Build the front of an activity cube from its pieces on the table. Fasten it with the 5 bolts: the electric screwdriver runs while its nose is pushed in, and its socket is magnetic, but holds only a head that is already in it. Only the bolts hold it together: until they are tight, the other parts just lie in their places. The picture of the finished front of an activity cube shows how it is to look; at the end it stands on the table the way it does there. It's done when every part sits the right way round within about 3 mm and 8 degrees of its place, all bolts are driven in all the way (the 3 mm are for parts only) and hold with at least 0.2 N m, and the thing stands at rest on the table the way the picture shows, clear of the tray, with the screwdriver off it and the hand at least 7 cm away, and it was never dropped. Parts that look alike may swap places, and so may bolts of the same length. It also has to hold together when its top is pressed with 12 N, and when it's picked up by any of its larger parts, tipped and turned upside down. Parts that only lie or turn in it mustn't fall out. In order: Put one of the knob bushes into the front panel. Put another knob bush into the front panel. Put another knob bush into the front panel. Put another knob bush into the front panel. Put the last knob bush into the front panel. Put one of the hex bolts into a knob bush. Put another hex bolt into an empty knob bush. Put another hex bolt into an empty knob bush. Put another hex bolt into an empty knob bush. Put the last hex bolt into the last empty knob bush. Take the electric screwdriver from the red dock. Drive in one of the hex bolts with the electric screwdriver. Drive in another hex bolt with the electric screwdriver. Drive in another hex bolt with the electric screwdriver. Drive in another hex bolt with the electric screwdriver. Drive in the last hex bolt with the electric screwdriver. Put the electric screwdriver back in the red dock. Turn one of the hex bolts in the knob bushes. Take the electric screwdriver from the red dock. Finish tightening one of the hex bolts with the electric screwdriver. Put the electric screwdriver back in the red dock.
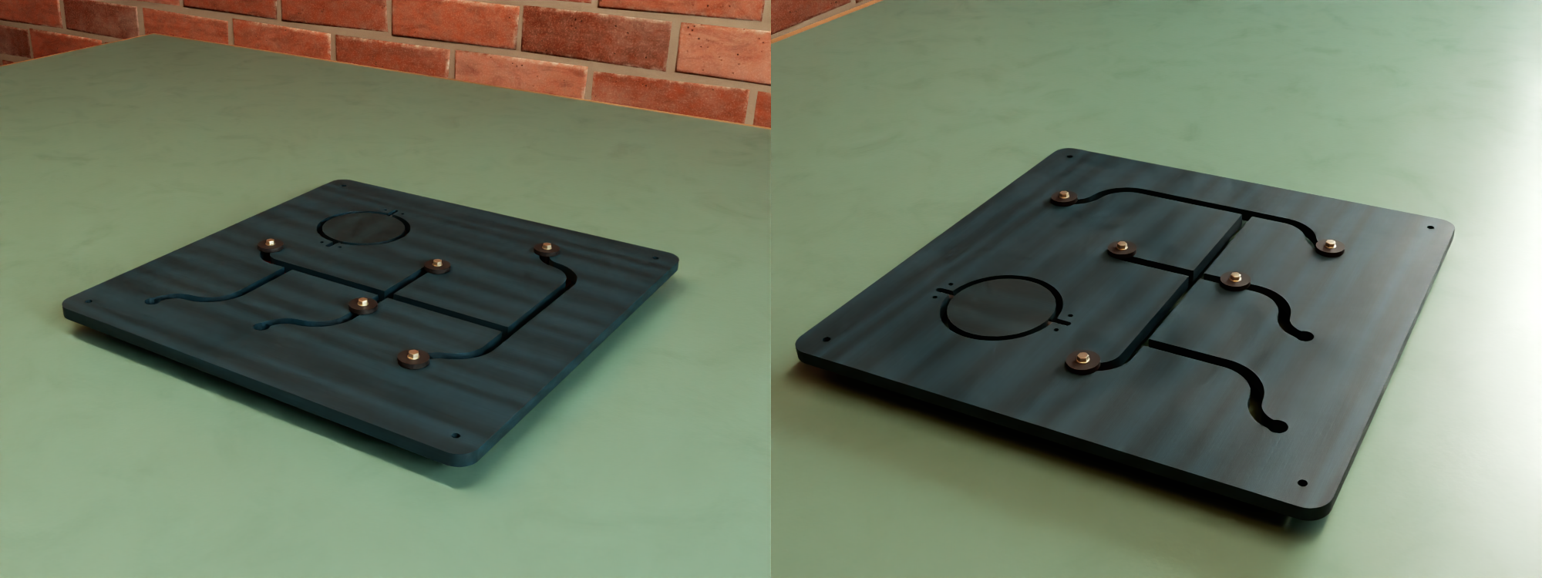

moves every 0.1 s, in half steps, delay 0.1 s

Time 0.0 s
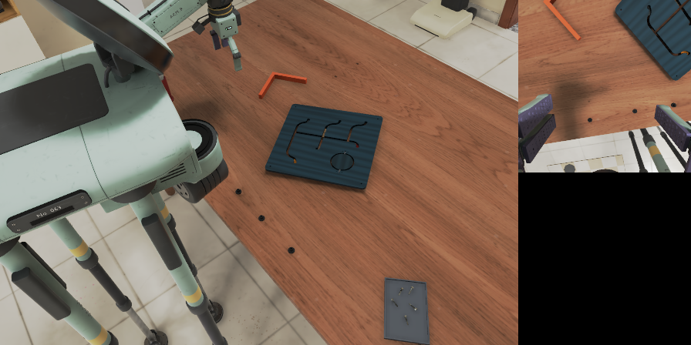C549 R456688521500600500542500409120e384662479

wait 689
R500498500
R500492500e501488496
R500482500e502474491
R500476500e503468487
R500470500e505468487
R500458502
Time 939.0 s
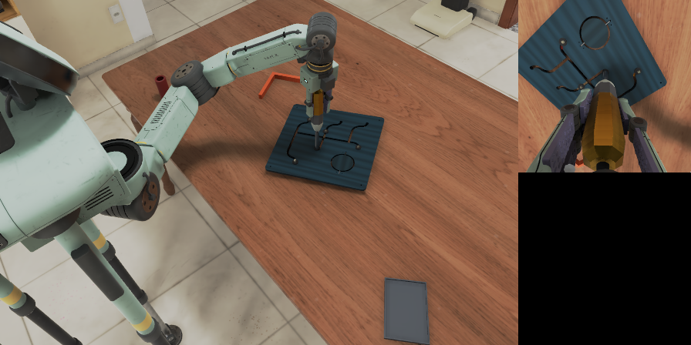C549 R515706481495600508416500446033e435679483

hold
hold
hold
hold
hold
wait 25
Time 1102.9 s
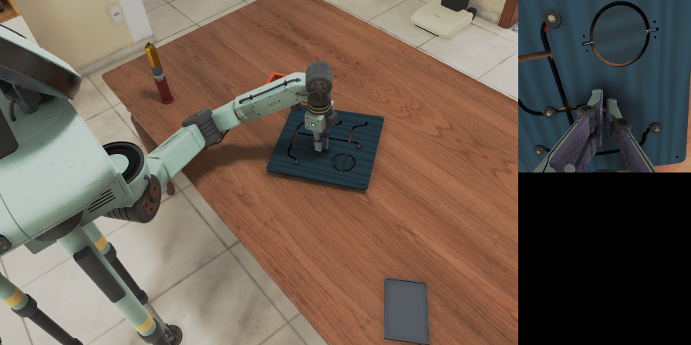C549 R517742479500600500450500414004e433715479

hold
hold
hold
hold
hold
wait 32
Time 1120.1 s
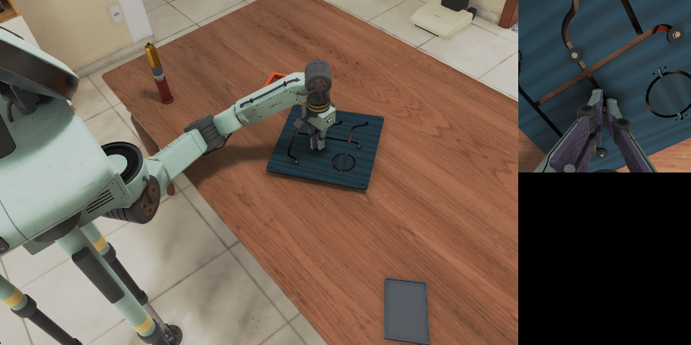C549 R516742481500600500563500423004e435719477

R502540500500488500500
R502540502498488500500
R502542502498488502500
R502540500500488502500
R502540500500486502500
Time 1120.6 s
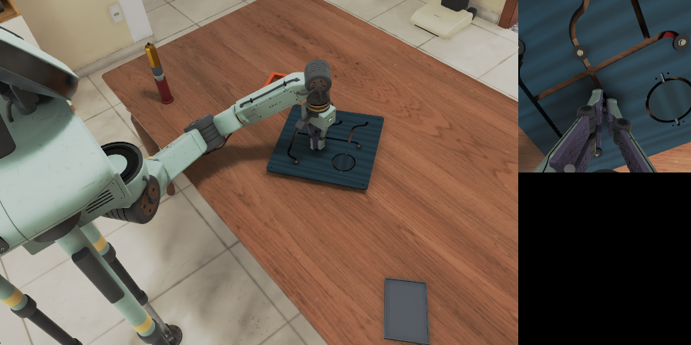C549 R516742481500600500570500429004e435719477

hold
hold
R502540500498498500500
hold
Re488508501
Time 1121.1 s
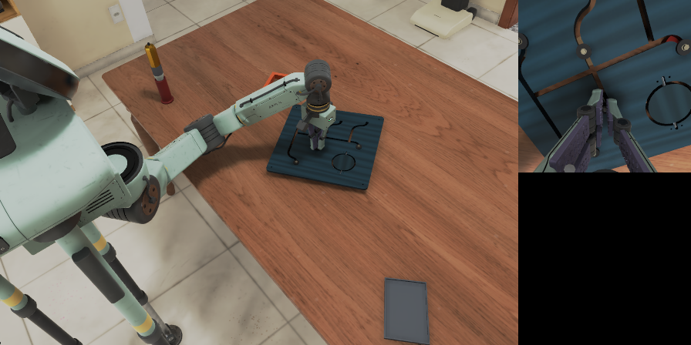C549 R516742481501600500574500432004e435719477

hold
hold
hold
hold
hold
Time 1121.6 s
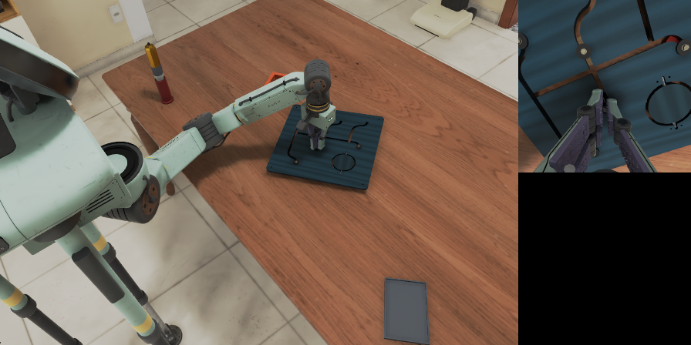C549 R516742481501600500574499432004e434718477

hold
hold
hold
hold
hold
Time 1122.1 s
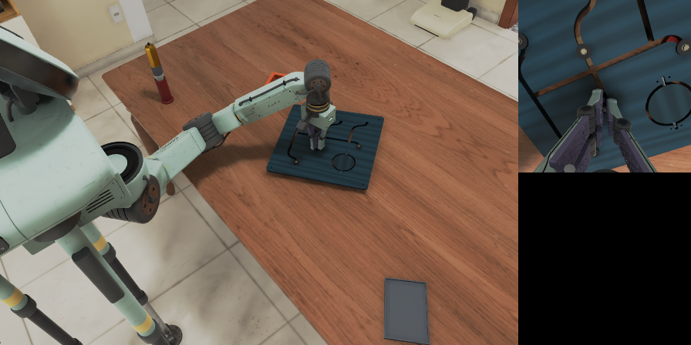C549 R516742481501600500574499432004e434718477

hold
hold
hold
hold
hold
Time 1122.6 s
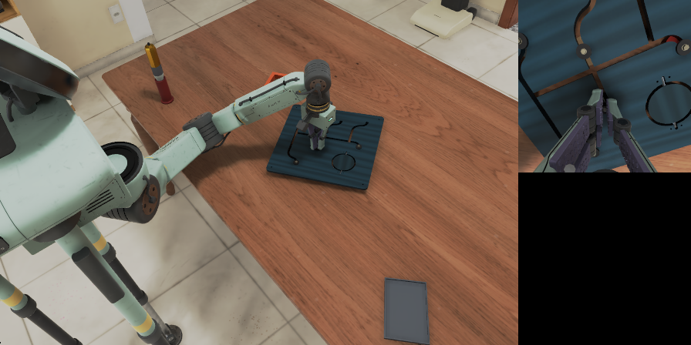C549 R516742481501600500574499432004e434718477

hold
hold
hold
hold
hold
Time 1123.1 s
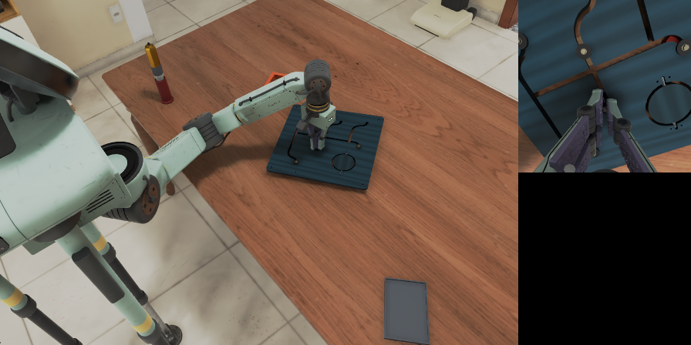C549 R516742481501600500574499432004e434718477

hold
hold
hold
hold
hold
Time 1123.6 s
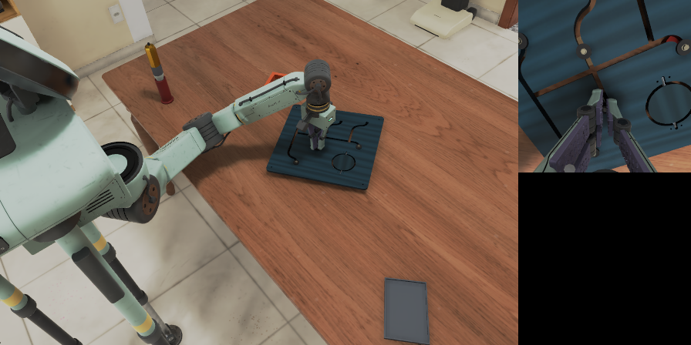C549 R516742481501600500574499432004e434718477

hold
hold
hold
hold
hold
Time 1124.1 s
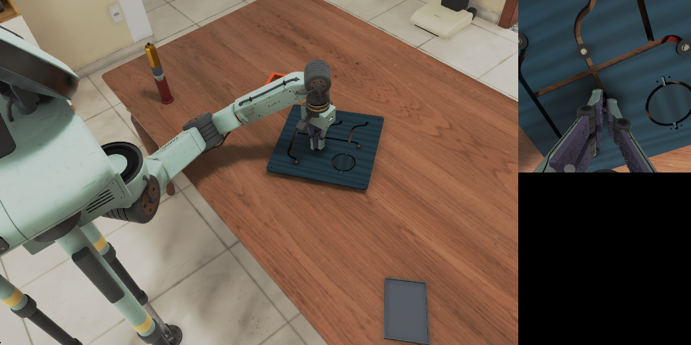C549 R516742481501600500574499432004e434718477

hold
hold
hold
hold
hold
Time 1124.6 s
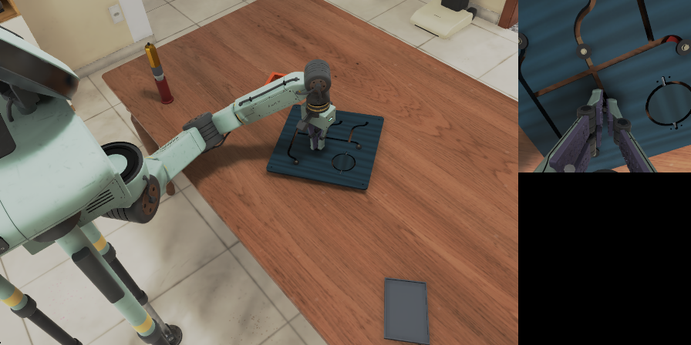C549 R516742481501600500574499432004e434718477

hold
hold
hold
hold
hold
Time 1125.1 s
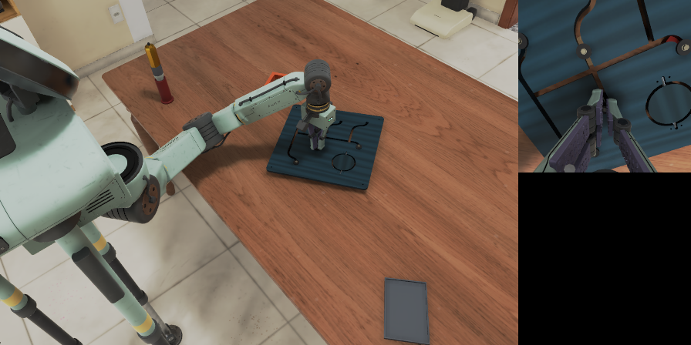C549 R516742481501600500574499432004e434718477

hold
hold
hold
hold
hold
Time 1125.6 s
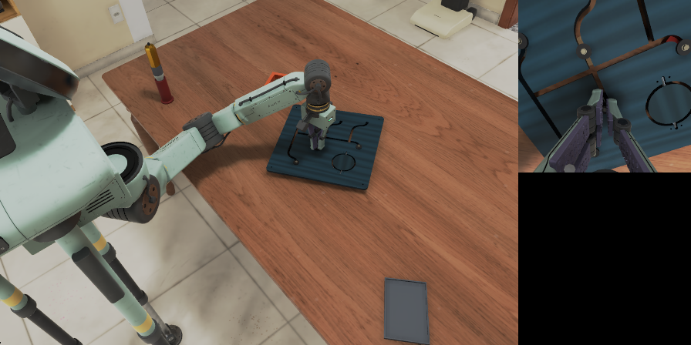C549 R516742481501600500574499432004e434718477

hold
hold
hold
hold
hold
hold
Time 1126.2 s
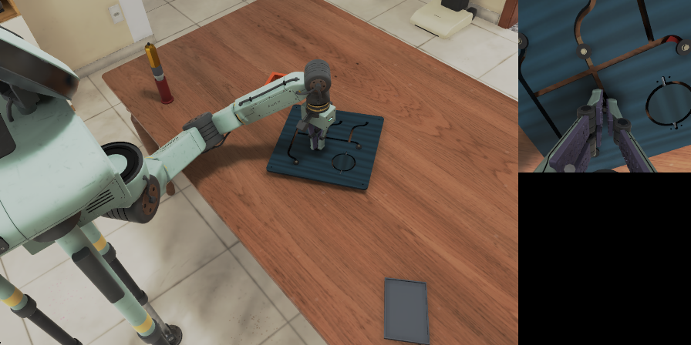C549 R516742481501600500574499432004e434718477

hold
hold
hold
hold
hold
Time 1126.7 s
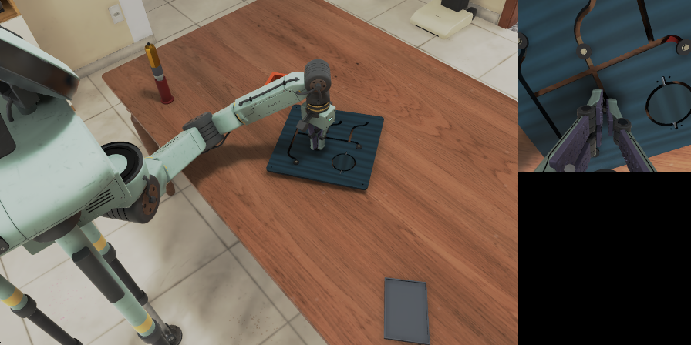C549 R516742481501600500574500432004e434718477

hold
hold
hold
hold
hold
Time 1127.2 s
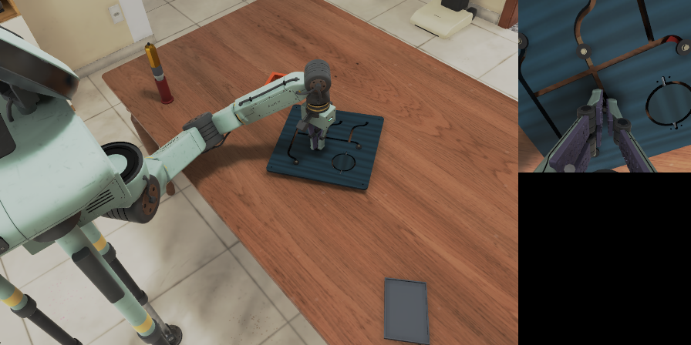C549 R516742481501600500574499432004e434718477

hold
hold
hold
hold
hold
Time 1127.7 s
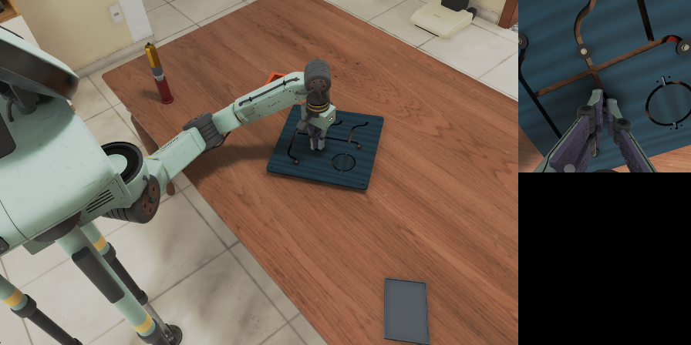C549 R516742481501600500574499432004e434718477

hold
hold
hold
hold
hold
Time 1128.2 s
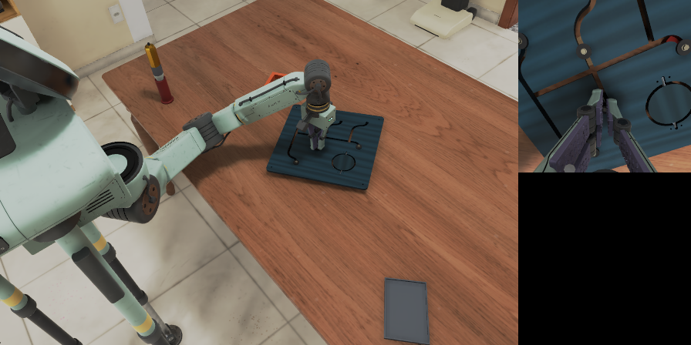C549 R516742481501600500574499432004e434718477

hold
hold
hold
hold
hold
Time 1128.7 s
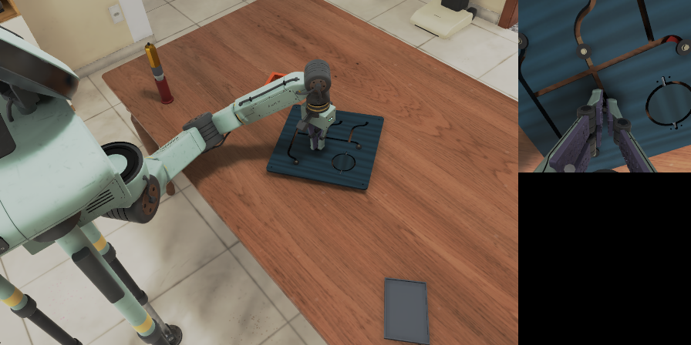C549 R516742481501600500574499432004e434718477

hold
hold
hold
hold
hold
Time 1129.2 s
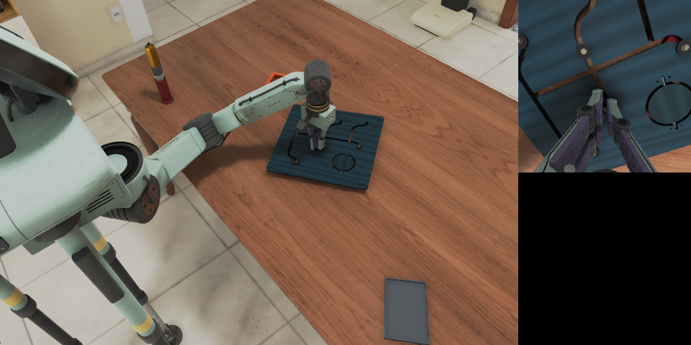C549 R516742481501600500574499432004e434718477

hold
hold
hold
hold
hold
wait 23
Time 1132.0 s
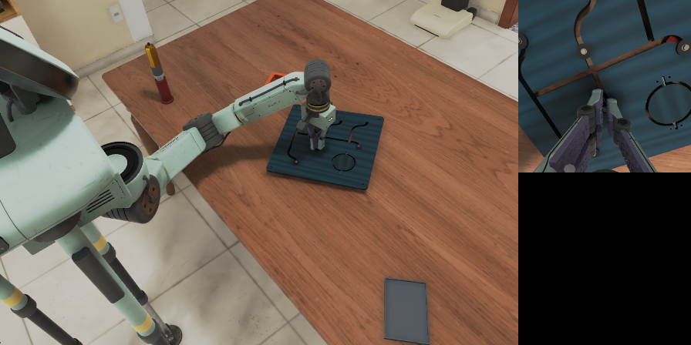C549 R516742481501600500574499432004e434718477

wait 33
R502540500
hold
hold
hold
hold
hold
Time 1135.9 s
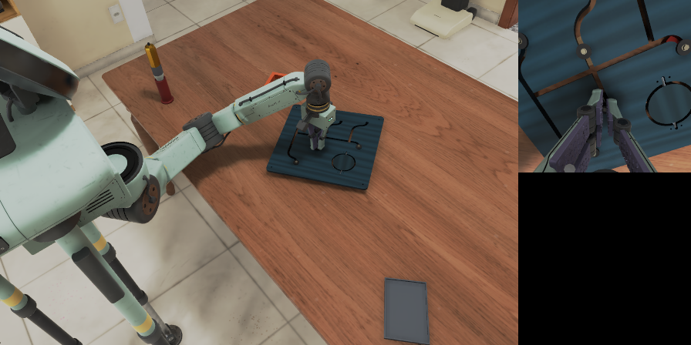C549 R516742481501600500574499432004e434718477

hold
hold
hold
hold
hold
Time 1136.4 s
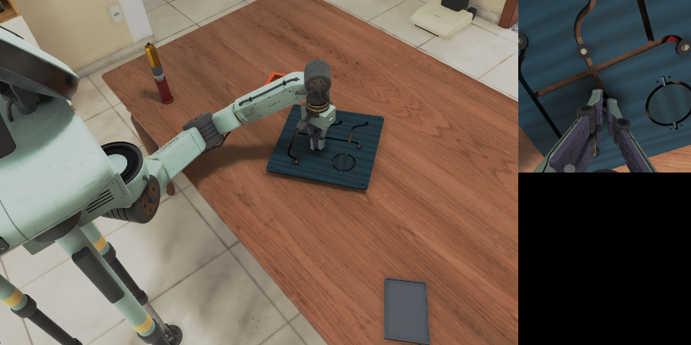C549 R516742481501600500574499432004e434718477

hold
hold
hold
hold
hold
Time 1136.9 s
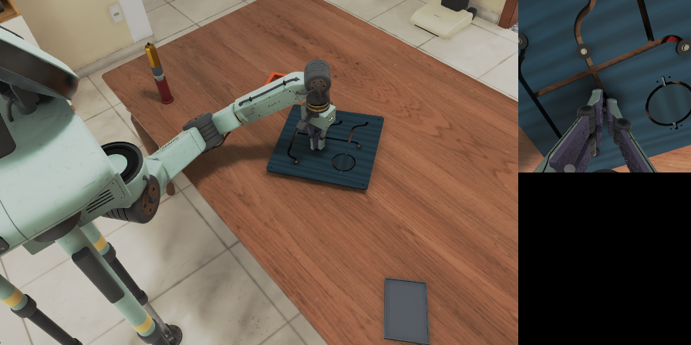C549 R516742481501600500574499432004e434718477

hold
hold
hold
hold
hold
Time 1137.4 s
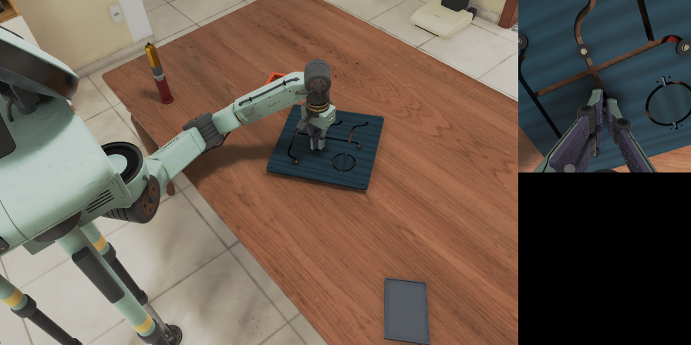C549 R516742481501600500574499432004e434718477

hold
hold
hold
hold
hold
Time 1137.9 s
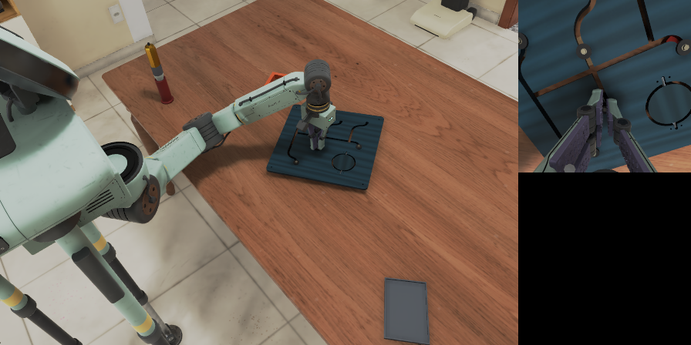C549 R516742481501600500574499432004e434718477

hold
hold
hold
hold
hold
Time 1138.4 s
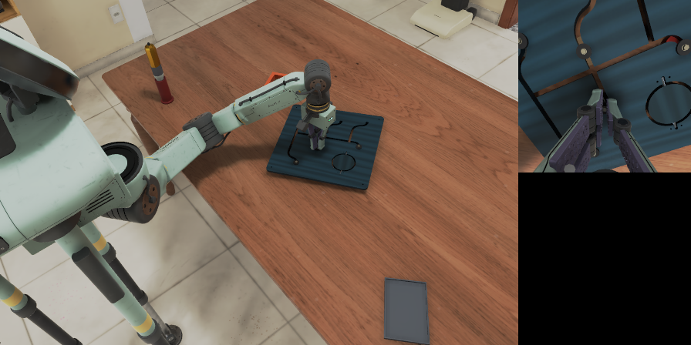C549 R516742481501600500574499432004e434718477

hold
hold
hold
hold
hold
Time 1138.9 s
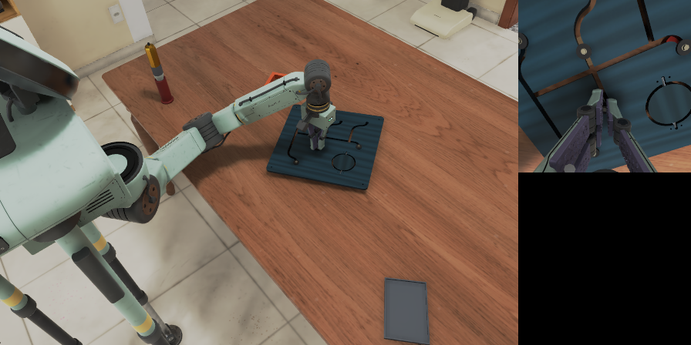C549 R516742481501600500574499432004e434718477

hold
hold
hold
hold
hold
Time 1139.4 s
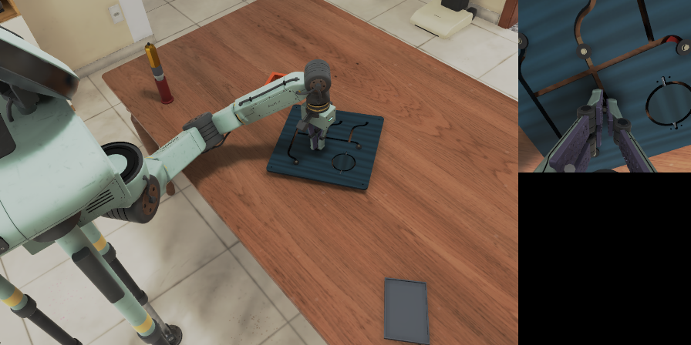C549 R516742481501600500574499432004e434718477

hold
hold
hold
hold
hold
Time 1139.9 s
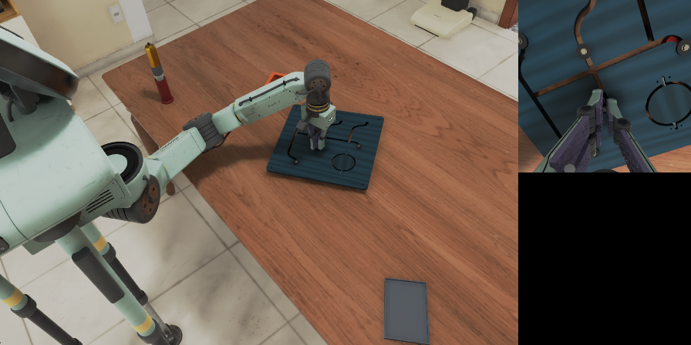C549 R516742481501600500574499432004e434718477

hold
hold
hold
hold
hold
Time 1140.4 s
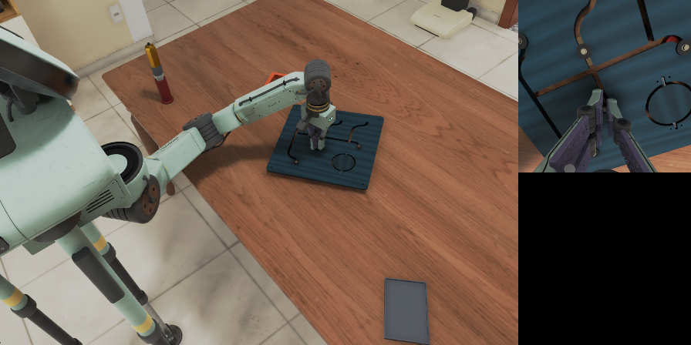C549 R516742481501600500574499432004e434718477

hold
hold
hold
hold
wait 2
R502542500500502502500
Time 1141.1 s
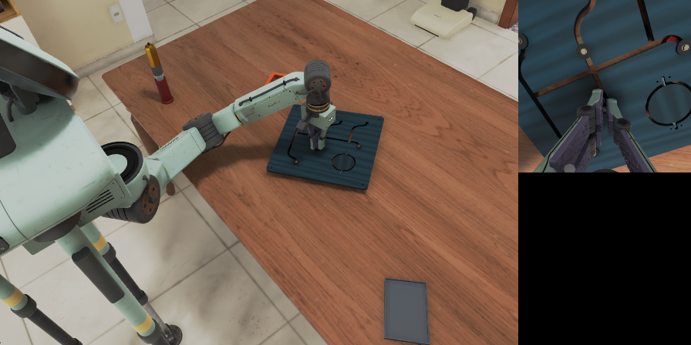C549 R516742481501600500574499432004e434718477

R502542500500510502500
R502544500500520502500
R502546500500522502500
R502546500500522500500
R502546500498524500500
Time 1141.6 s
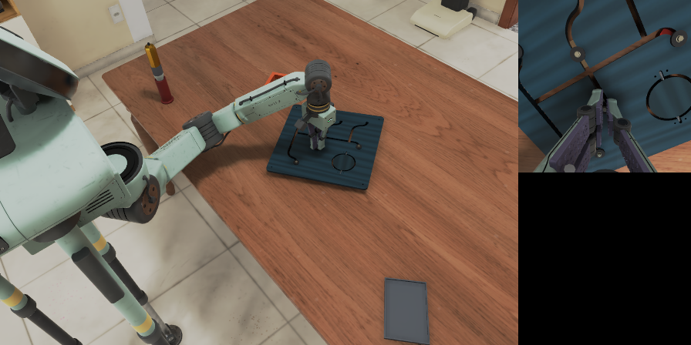C549 R516742481501600500563500422004e434717478

R502546500498520502500
R502546500500512502500
R502548500500504502500
R502546500500498500500
R502546500500494500500
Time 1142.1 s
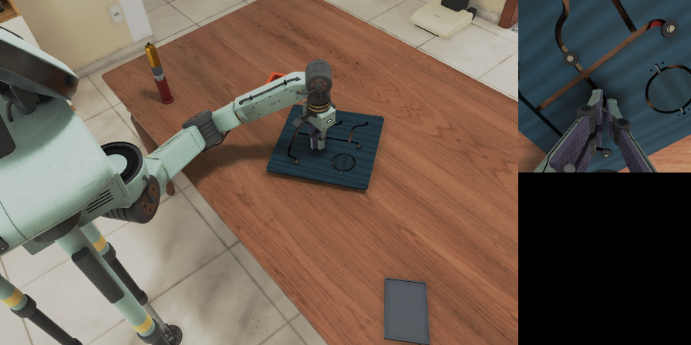C549 R517742481500600500556500417004e434717478

R502546500498492500500
R502546500498492502500
R502546500498492502500
R502548500498490502500
R502546500498490500500
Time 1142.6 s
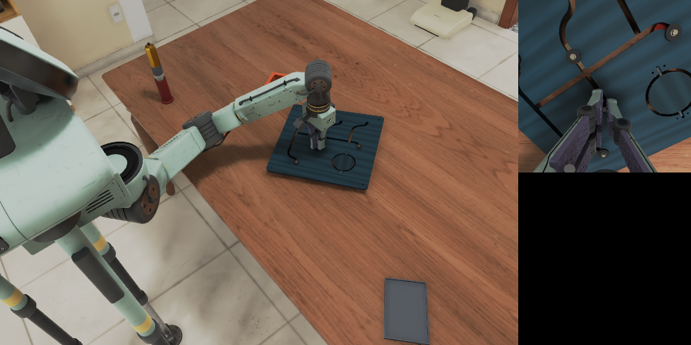C549 R517742481501600501561500420004e434717478

R502546500498492500500
R502548500498492502500
R502546500498492502500
R502546500498490502500
hold
